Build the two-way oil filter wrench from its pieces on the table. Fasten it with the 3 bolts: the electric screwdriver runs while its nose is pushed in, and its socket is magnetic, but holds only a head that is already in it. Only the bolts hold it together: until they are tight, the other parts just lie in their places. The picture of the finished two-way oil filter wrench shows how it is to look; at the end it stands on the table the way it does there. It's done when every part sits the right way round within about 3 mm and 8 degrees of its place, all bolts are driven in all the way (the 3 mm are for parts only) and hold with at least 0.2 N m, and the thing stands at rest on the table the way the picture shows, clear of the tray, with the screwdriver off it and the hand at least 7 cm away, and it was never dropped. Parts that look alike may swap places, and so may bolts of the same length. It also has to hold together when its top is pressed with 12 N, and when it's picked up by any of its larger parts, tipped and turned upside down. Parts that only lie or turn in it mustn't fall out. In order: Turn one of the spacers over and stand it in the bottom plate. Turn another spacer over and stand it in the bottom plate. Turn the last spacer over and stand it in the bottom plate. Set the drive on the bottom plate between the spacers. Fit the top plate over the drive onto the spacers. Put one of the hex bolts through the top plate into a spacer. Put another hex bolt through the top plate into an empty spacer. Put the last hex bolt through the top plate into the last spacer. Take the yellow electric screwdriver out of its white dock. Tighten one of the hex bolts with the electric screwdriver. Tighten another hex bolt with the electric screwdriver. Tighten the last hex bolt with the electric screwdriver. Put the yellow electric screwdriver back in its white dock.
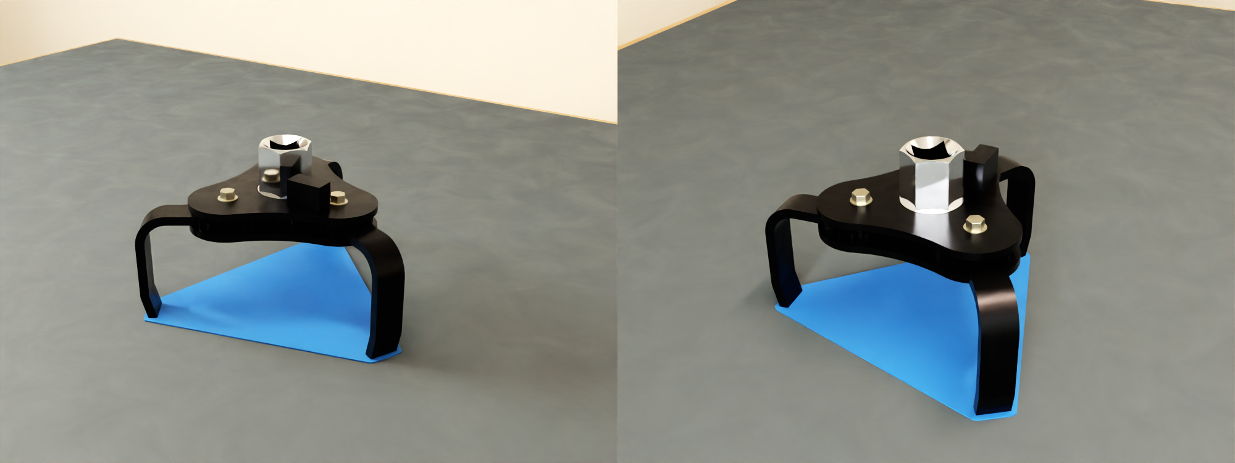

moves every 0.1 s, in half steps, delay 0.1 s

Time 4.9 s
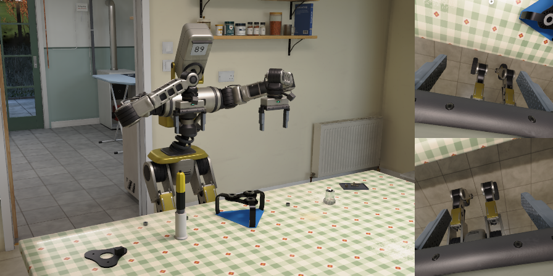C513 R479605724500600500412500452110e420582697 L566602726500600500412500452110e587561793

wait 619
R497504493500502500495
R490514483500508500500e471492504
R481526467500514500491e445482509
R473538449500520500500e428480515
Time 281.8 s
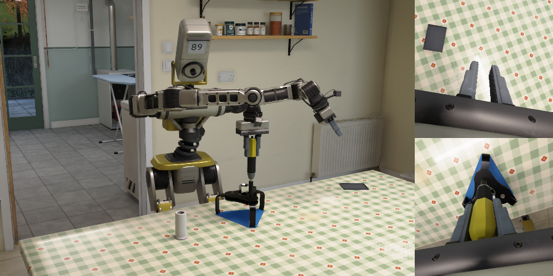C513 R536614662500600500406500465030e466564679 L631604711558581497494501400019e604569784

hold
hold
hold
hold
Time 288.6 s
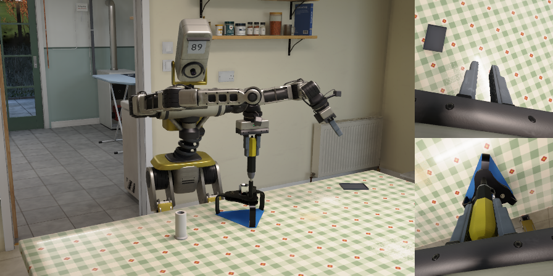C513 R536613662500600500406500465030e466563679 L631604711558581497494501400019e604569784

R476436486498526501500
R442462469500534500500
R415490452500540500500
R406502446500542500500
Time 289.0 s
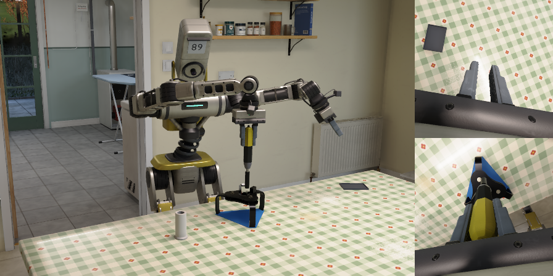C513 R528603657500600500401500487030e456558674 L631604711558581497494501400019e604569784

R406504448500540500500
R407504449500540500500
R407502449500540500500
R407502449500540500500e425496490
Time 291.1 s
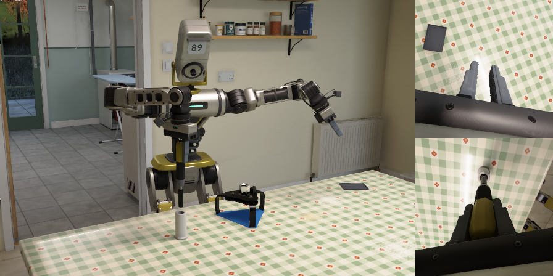C513 R473609627500600500423500564030e414562668 L631604711558581497494501400019e604569784

R498530501
R498542501
R500550500e497516497
R500556500
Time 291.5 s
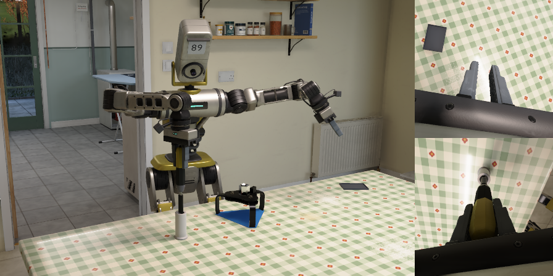C513 R473617627500600500423500564030e413565667 L631604711558581497494501400019e604569784

R501554502
R498550501
R500540500
R500526500
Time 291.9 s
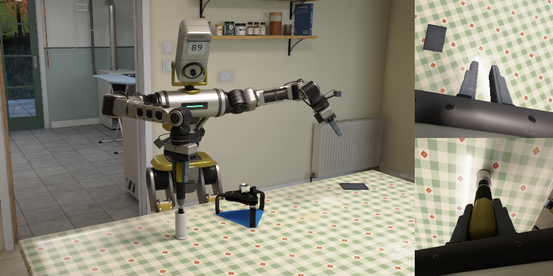C513 R473629627500600500423500564030e413570666 L631604711558581497494501400019e604569784

R501518502
R500516500
R500516500
R500514500
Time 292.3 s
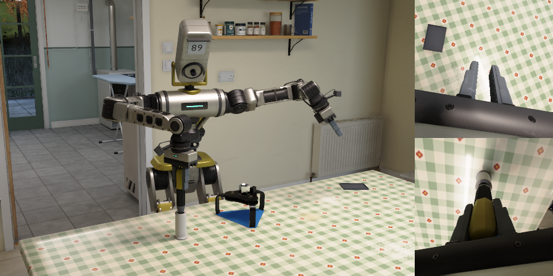C513 R473633627500600500423500564030e413572666 L631604711558581497494501400019e604569784

R501508502
R501502502
hold
hold
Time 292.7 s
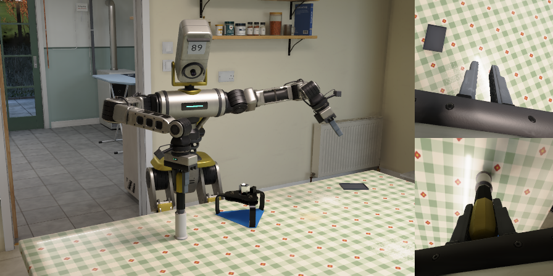C513 R473635627500600500423500564030e413573666 L631604711558581497494501400019e604569784

hold
R500500500502500499515
hold
hold
hold
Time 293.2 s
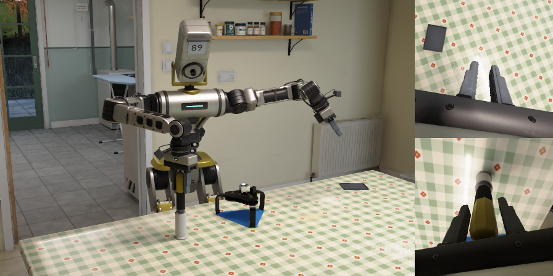C513 R473635627500600500423500564045e413573666 L631604711558581497494501400019e604569784

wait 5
R500498500500500500506
R500486500
R500468500
R498446501
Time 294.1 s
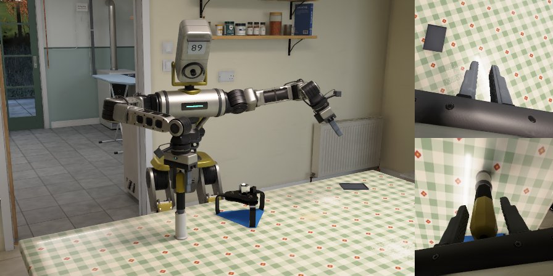C513 R473632627500600500423500564051e413571666 L631604711558581497494501400019e604569784

R498428501
R500420500
R500426500
R500444500
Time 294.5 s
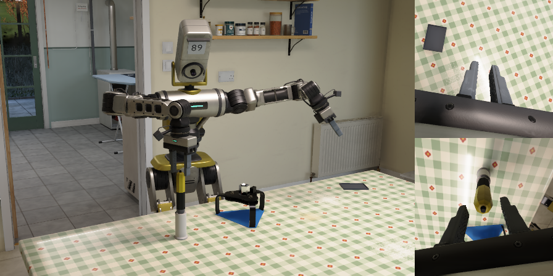C513 R473616627500600500423500564051e413565667 L631604711558581497494501400019e604569784

R500464500e504476505
R500482500
hold
R500500500
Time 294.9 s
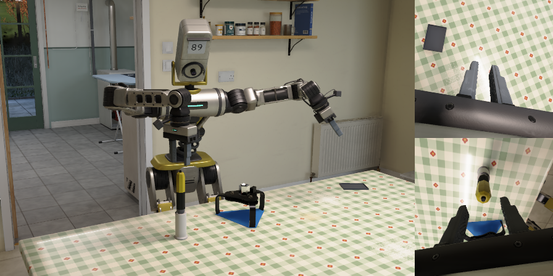C513 R473611627500600500423500564051e414562668 L631604711558581497494501400019e604569784

hold
hold
hold
hold
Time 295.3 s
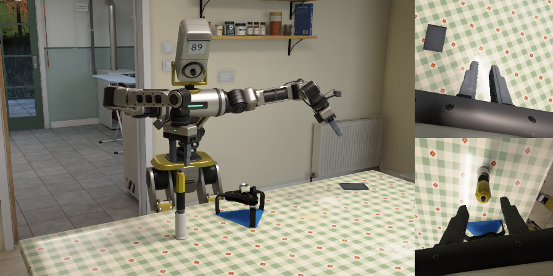C513 R473611627500600500423500564051e414561668 L631604711558581497494501400019e604569784

hold
hold
hold
hold
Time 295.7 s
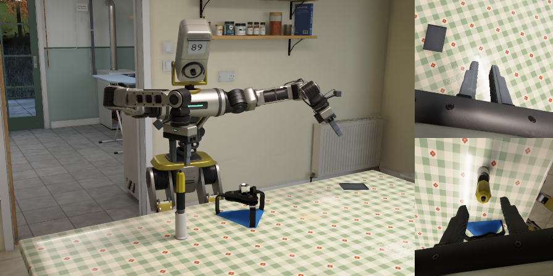C513 R473611627500600500423500564051e414561668 L631604711558581497494501400019e604569784

done
